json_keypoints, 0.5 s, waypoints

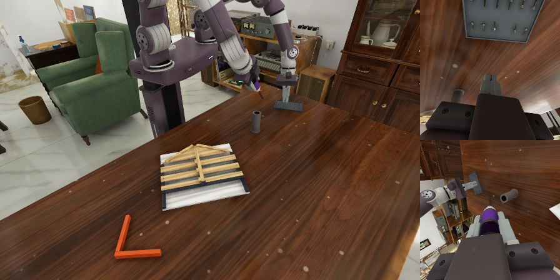R 445 -81 1042, 7 65 -75, 5 -76 -65, 35. L 512 195 852, 14 -23 -96, 98 13 11, 2. Base. Camera 753 -846 1423, -44 64 -63, 84 53 -5
{"right": {"points": [436.3, -159.2, 1132.5, 443.7, -60.0, 1060.1, 446.4, -101.2, 1024.4]}, "left": {"points": [495.4, 222.6, 967.2, 523.1, 196.2, 852.9, 501.6, 193.3, 850.4]}, "base": [0.0, 0.0, 0.000]}

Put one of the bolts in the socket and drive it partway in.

{"right": {"points": [435.9, -159.4, 1133.4, 444.3, -73.2, 1049.8, 445.3, -88.3, 1036.7]}, "left": {"points": [460.9, 154.1, 987.3, 484.6, 79.3, 896.0, 464.7, 78.3, 893.9]}}
